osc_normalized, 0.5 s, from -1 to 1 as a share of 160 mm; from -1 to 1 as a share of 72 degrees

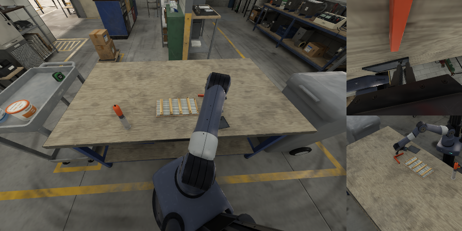R 347 -414 38, -76 7 -64, -9 -100 0, 11. Base. Camera 9 121 688, 55 -25 -80, -42 -91 0

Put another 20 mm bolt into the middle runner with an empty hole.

[0.017, 0.053, -0.010, 0.000, 0.001, -0.101, 0.80, 0.000, 0.000, 0.000]
